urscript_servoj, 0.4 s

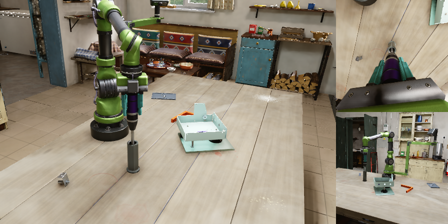R joints 41 -5 2 114 -24 84 -9, 238 -193 994, 0 -1 -100, 80 59 0, 37. Camera 668 -895 1361, -36 84 -41, 91 41 4
servoj([0.7118, -0.0804, 0.0279, 1.9817, -0.4216, 1.4664, -0.1652])
rq_move(153)

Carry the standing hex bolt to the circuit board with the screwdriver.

servoj([0.6913, -0.1057, 0.0510, 1.8036, -0.5146, 1.7297, -0.0979])
rq_move(252)
